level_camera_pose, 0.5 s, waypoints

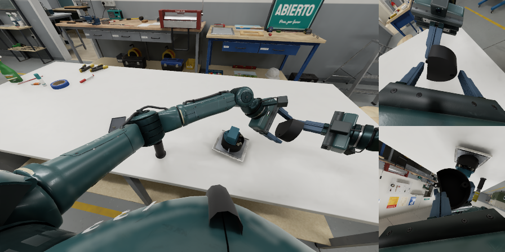R 375 326 333, -67 31 67, -46 54 -70, 1. L 334 352 334, 83 53 -16, -48 54 -70, 84. Base. Camera 532, 0 71 70, 100 0 0
R594582333433531567454554430001 L583588333583553484452554430084 B500500500

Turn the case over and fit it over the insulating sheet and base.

R594581333433531567455555430000 L584588334584553484453554430058
